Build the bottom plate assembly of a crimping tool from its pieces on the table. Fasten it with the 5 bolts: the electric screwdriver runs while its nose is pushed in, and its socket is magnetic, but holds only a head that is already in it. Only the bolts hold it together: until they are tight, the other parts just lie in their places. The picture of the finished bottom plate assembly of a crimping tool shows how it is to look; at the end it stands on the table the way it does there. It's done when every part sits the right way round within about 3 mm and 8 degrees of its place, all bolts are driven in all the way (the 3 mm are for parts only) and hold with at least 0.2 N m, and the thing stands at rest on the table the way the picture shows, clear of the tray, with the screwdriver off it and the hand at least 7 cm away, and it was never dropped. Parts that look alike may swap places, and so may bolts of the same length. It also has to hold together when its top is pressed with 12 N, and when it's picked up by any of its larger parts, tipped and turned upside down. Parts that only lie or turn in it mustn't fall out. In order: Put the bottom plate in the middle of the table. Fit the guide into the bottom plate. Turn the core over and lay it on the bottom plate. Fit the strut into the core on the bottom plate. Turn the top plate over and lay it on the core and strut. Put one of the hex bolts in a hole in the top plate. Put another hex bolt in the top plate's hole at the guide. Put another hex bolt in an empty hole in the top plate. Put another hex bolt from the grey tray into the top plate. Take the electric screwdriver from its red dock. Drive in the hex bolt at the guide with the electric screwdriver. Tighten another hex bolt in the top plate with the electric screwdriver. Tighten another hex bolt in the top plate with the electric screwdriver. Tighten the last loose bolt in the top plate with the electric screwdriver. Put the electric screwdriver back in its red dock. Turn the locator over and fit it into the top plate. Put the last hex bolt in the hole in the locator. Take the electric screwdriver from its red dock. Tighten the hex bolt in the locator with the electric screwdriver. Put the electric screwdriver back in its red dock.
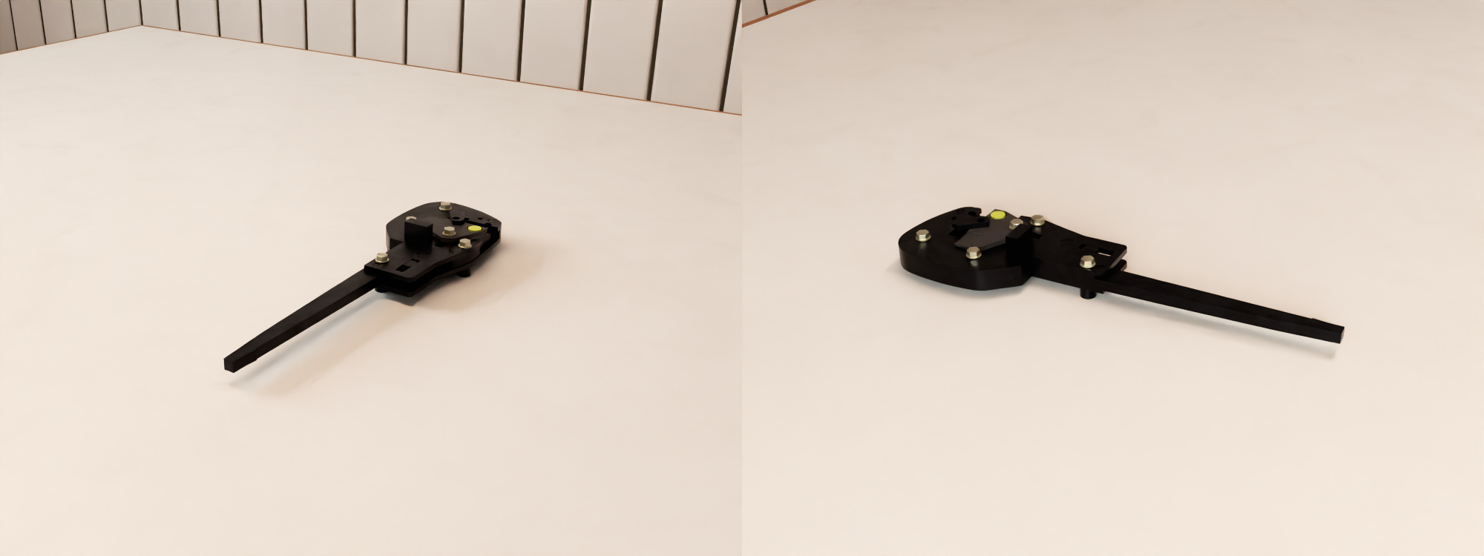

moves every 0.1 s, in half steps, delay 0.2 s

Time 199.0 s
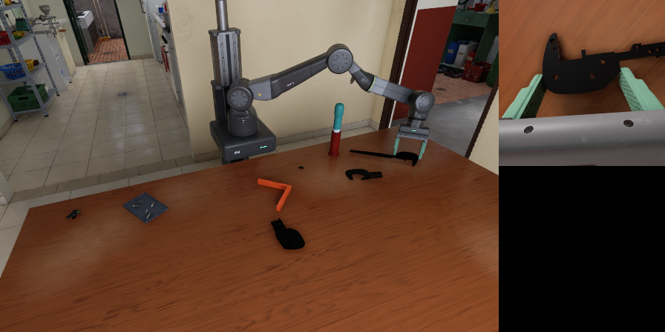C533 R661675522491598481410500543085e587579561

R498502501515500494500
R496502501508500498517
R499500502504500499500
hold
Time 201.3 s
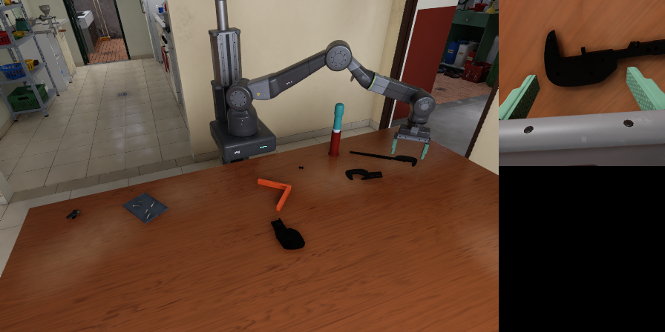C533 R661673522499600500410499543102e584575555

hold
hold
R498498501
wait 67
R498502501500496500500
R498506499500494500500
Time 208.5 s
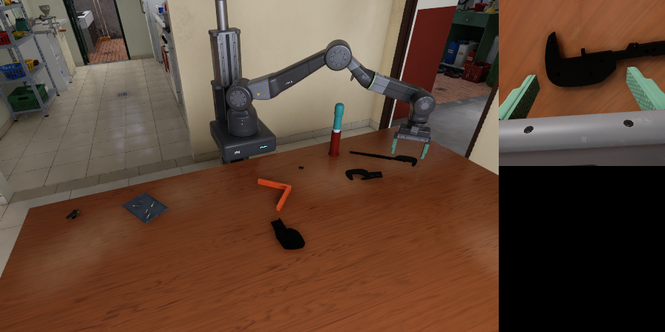C533 R661673522499600500410499543102e584574555

R498508499500494500500
R498506501500494500500
R498506501
R498506501
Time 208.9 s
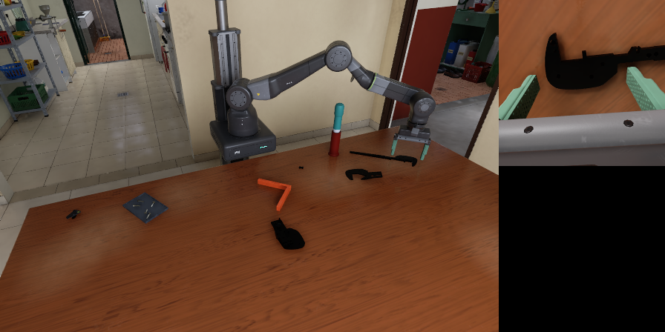C533 R661674521499600500408499540102e584575555

R498506501
R498504501
R499504502
hold
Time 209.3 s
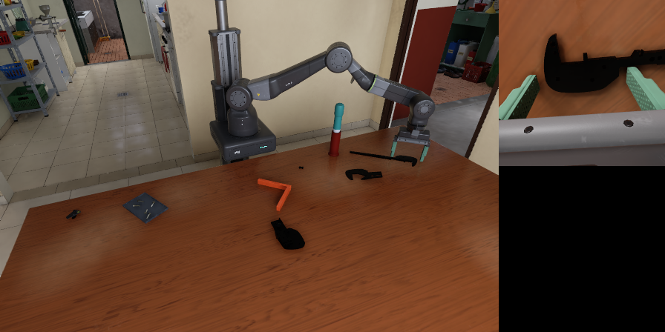C533 R661676521499600500408499539102e585577555

R496502501
R496502499
R498502499
R498498501
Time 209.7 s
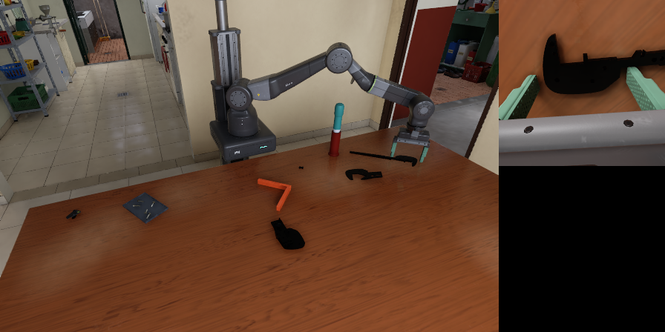C533 R661677522499600500408499539102e585577555

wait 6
R496496501
R496496501500500500460
R498496501499500498460
R498498501499500498460
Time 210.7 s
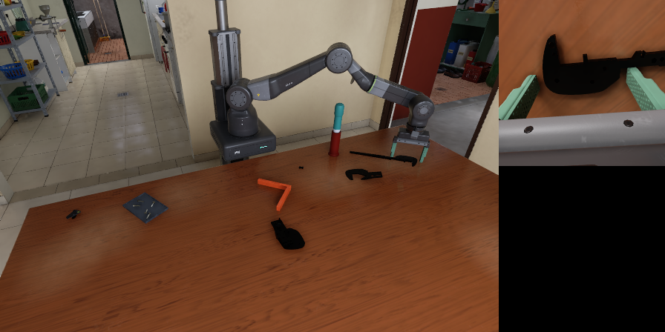C533 R661677522499600500408499539102e585577555

R498496501500500500460
R498496501500500500490
R498496501500500500490
R498496501500500500490
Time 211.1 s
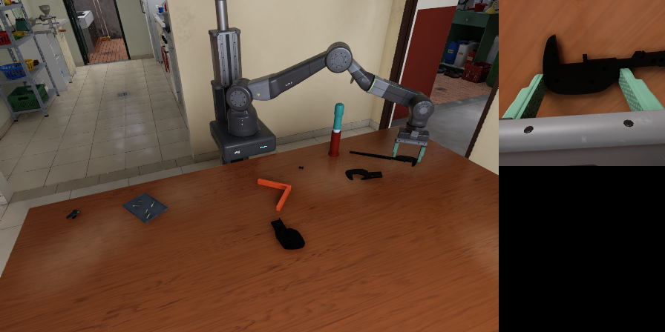C533 R661677521500600500408500539085e585577555

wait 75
R498488501
R496476501
R480466489500504500500
R461458474500506500500
R442460456501510502500
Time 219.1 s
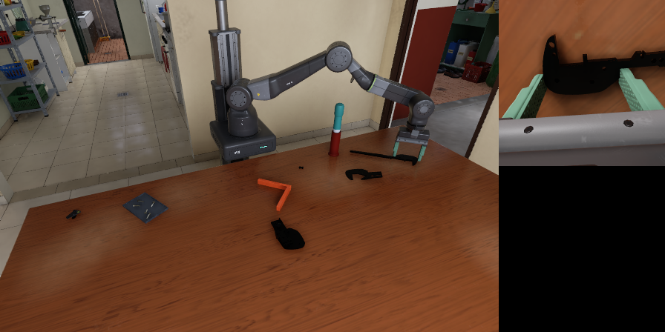C533 R661676521499600500408500539085e584575555

R430468445501512502500
R425476440500514500500
R423478441500514500500
R421482439501514502500
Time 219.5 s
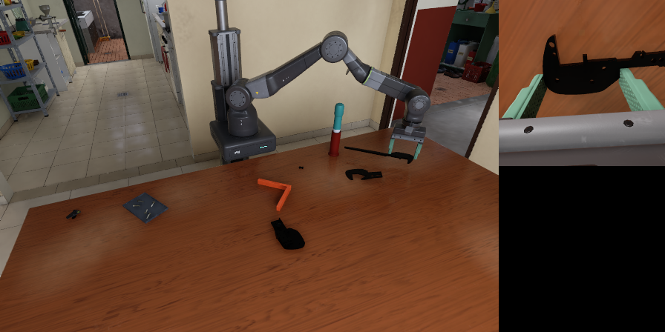C533 R649668512499600500411500545085e577564550

R418486438501514502500
R419488440500514500500
R421492439498514501500
R421494439499514502500
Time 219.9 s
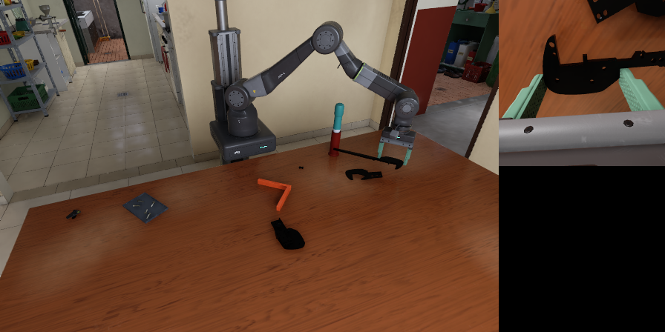C533 R632665498500600500416499555085e568555542

R421494439501514502500
R420496437501514502500
R420496437500514500500
R421498439500514500500
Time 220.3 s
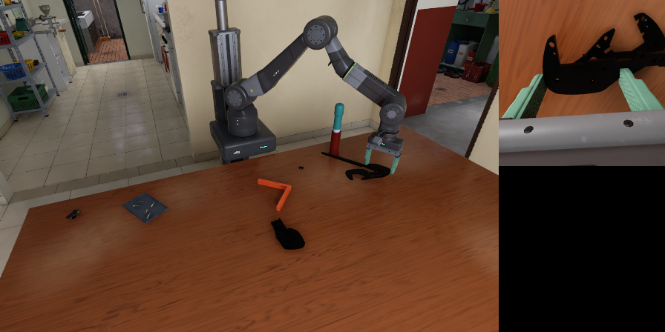C533 R615664485499600500423499563085e560549535

R422498437500514500500
R422496439501514502500
R421494441501514502500
R421494441498514501500
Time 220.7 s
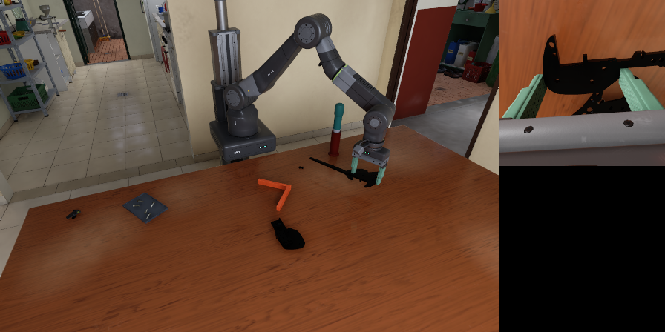C533 R598664470500600500430500571085e552547526

R422494439498514501500
R420494437501514502500
R418492438501514502500
R419490440500514500500
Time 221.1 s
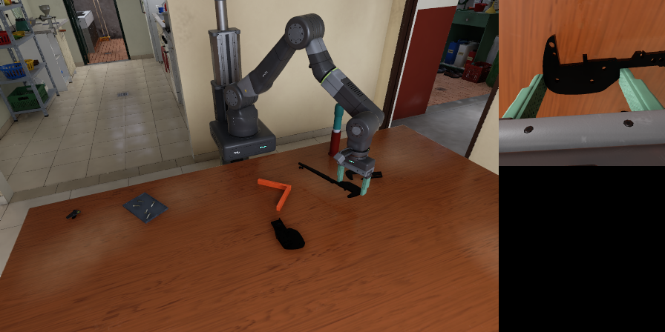C533 R581664457500600500438500579085e543546518

R421490441500514500500
R421490439500514500500
R422490437500512500500
R422488437500514500500
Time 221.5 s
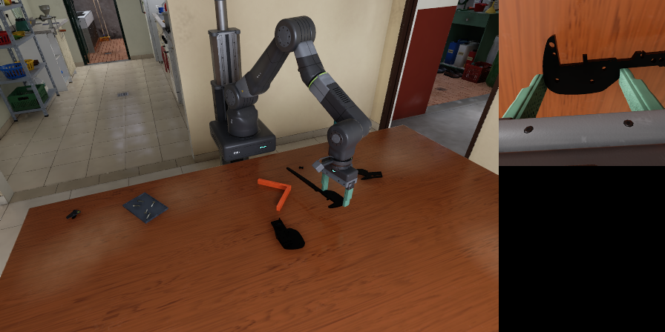C533 R563662443500600501447499585085e534546510

R420488437500514500500
R420490437501514502500
R424492436499514502500
R431492440498512501500
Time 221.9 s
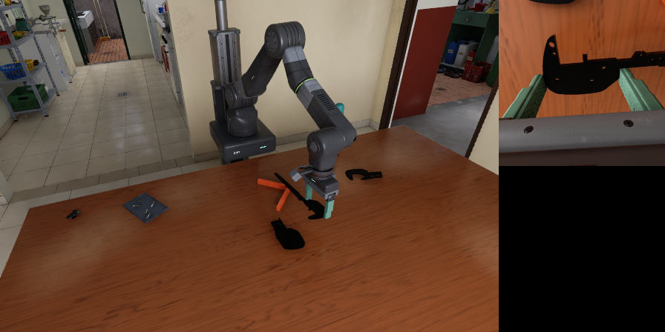C533 R545661428500600501456499590085e525549502

R438492451500510500500
R453492466500508500500
R470496481500506500500
R485496492
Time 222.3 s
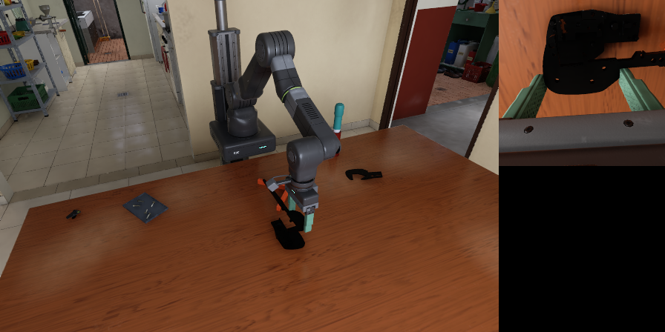C533 R530660415500600501465499594085e517554494

hold
hold
hold
hold
